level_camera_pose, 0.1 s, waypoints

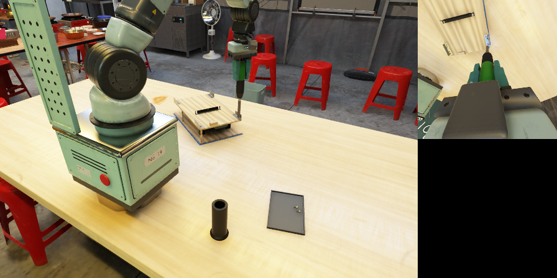R 115 332 1007, -1 100 2, 91 0 42, 30. Camera 579, 0 51 86, 100 1 0
R529583502499600502591500542030

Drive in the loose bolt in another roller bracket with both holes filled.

R528584502499600502590500543000
